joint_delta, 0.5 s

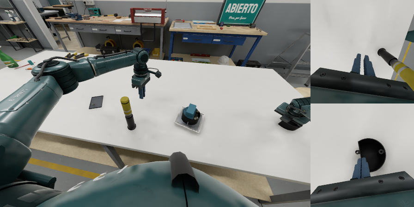R joints 67 48 -82 35 -121 48 53, 607 -623 33, 36 -45 -82, -78 -63 0, 1. L joints 85 27 -89 68 90 -92 -60, 549 170 128, -12 1 -99, -97 20 12, 11. Torso joints 361. Base. Camera 109 15 531, 69 13 -71, 18 -98 0

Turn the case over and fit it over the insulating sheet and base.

R520549508587503539526499 L487493537528522526500544
